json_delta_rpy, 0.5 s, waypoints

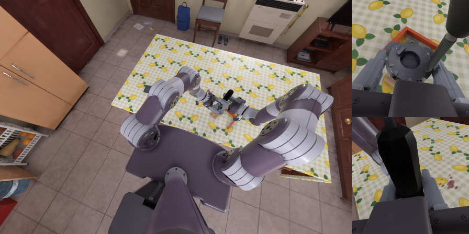R 461 -121 261, 47 84 -26, 87 -49 -3, 38. L 474 -140 118, 2 -87 -50, -100 -2 0, 80. Base. Camera -4 18 898, 35 13 -93, 35 -94 0

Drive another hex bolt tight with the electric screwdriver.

{"right": {"position": {"x": 0.0, "y": 1.1, "z": -4.2}, "rotation": {"roll": 0.2, "pitch": -0.3, "yaw": 0.0}, "grip": 0.30}, "left": {"position": {"x": -0.3, "y": -0.2, "z": 0.0}, "rotation": {"roll": -0.1, "pitch": -0.1, "yaw": 0.1}, "grip": 0.76}}
